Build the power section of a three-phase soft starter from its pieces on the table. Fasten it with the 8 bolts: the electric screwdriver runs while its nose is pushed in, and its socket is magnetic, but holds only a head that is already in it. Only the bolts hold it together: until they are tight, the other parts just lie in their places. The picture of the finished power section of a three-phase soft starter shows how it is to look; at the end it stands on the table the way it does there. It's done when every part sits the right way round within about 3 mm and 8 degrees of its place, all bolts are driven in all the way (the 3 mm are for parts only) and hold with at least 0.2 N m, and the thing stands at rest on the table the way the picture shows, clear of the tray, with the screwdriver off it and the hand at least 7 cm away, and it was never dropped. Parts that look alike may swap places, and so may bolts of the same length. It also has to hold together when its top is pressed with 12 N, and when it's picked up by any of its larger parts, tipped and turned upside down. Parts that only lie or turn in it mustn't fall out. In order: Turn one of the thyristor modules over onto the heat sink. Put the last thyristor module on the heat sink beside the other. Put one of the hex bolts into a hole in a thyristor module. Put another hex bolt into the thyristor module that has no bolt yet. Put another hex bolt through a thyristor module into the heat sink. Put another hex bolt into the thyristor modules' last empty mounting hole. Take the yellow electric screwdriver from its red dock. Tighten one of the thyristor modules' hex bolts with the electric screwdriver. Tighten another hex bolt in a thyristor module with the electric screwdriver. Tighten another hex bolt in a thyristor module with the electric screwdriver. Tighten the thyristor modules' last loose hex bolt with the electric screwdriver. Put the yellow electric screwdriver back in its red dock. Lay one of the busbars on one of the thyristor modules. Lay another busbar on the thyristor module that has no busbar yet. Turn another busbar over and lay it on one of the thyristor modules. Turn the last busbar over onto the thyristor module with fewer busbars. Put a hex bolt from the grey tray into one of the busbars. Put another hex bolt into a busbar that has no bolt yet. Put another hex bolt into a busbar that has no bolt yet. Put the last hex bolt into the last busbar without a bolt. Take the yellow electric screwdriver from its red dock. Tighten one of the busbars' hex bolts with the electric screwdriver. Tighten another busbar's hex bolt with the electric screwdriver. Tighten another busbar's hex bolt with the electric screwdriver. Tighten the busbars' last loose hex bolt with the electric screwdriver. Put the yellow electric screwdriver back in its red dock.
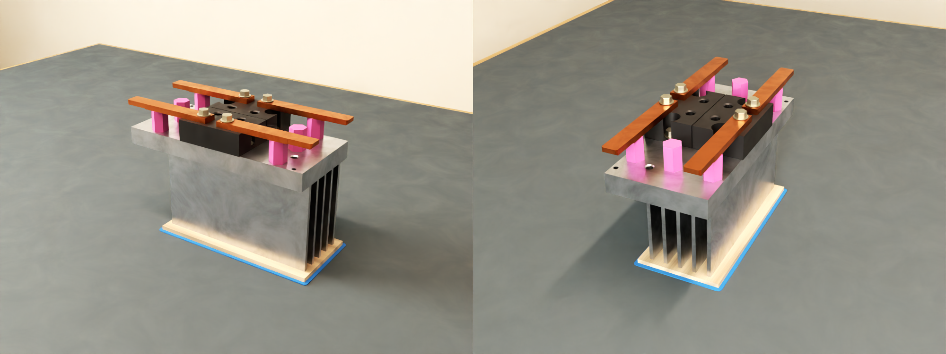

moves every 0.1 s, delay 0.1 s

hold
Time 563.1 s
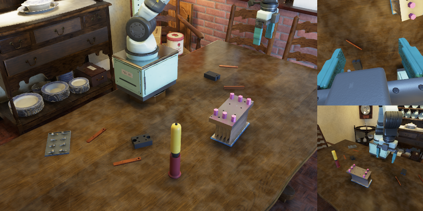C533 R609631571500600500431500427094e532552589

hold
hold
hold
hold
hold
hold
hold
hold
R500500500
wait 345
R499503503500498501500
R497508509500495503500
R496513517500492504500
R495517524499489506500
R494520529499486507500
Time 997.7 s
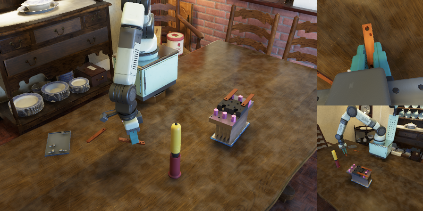C533 R475698488508599512530509405015e482574527

R507497507496499518500e557499513
R508496507495499519500
R508496508494499519500
R507496508494499518500
R508497507494499518500
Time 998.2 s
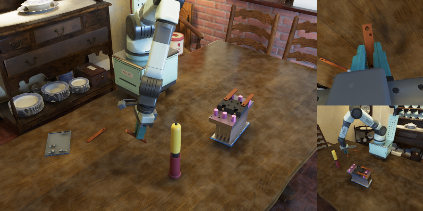C533 R479696492475597503529510405015e511573535

R509499506494499518500
R510500506493498518500
R509502506493498518500
R509504507492499517500
R509506507492499517500
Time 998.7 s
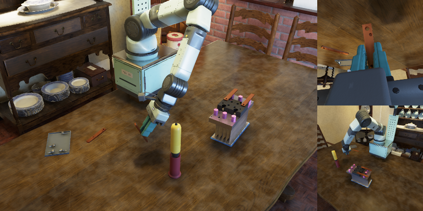C533 R483695495446584491528508404015e540585548

R508508507492498517500
R509512507492498517500
R508516505492498514500
R507520504493498511500
R503519502496499506500
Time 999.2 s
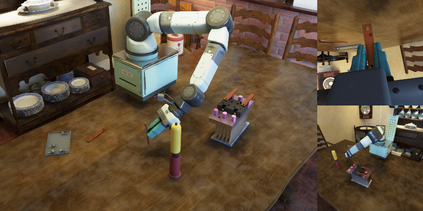C533 R488701499425562478529502404015e562611566

R502517501
R500510500
hold
hold
hold
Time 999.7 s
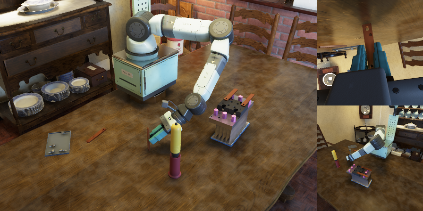C533 R489707499422558475530500405015e564622569

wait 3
R500500500
R500501500
R500502500
R500502500
R500502501
R500503501
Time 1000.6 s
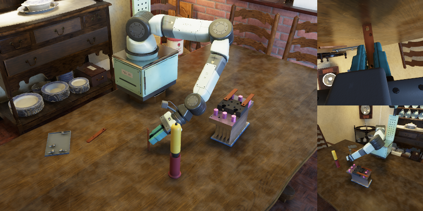C533 R489708499422558475530500405015e564622569

hold
R500500500
hold
hold
hold
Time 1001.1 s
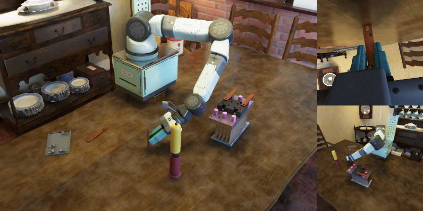C533 R489708499422558475530500405015e564622569

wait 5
R500500500500500500514
R500500500500500500512
hold
hold
hold
hold
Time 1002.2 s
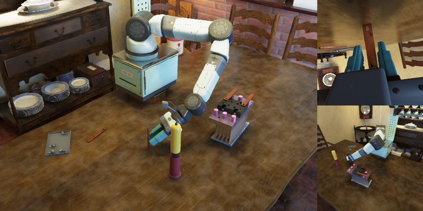C533 R489708499422558475530500405027e564622569

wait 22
R499501500501500497500
R498501500503500492500
R498502499504500487500
R498502499505500484500
R498502499506500483500
R498501499506500482500
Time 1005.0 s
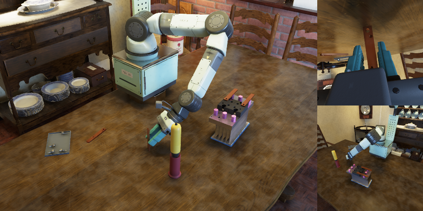C533 R488709499432570479530500405027e558610560

R499501500506500481500
R499501501506500481500
R499500500506500481500
R499500500506500482500
R499501499506500482500
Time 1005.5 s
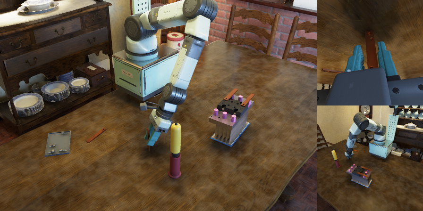C533 R487710499460591488530500405027e533586541

R499501499506500481500
R499501499506501481500
R499501500506501481500
R499501500506500481500
R499501500506500481500
